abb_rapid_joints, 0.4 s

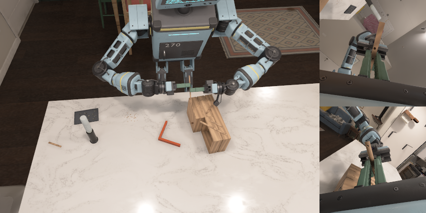R joints 78 45 -64 113 -38 33 -124, 441 -10 281, -2 100 -2, 64 3 77, 9. L joints 94 47 -87 108 -5 28 -154, 461 10 263, 0 -100 0, 64 0 77, 10. Torso joints 423. Base. Camera 1225 -214 1166, -60 4 -80, 8 100 -1
T_ROB_R: MoveAbsJ [77.8,45.0,-63.6,112.8,-38.3,32.8,-123.6], vmax, fine, tool0;
T_ROB_R: g_MoveTo 9.3;
T_ROB_L: MoveAbsJ [93.9,46.8,-86.6,108.5,-5.3,28.2,-154.0], vmax, fine, tool0;
T_ROB_L: g_MoveTo 9.7;
Set_torso [423.2];
Set_base [0.0,0.0,0.0];

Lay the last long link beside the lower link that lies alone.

T_ROB_R: MoveAbsJ [77.6,45.2,-63.4,112.8,-38.2,33.0,-123.8], vmax, fine, tool0;
T_ROB_R: g_MoveTo 7.9;
T_ROB_L: MoveAbsJ [93.9,47.0,-86.5,108.5,-5.3,28.5,-154.0], vmax, fine, tool0;
T_ROB_L: g_MoveTo 24.7;
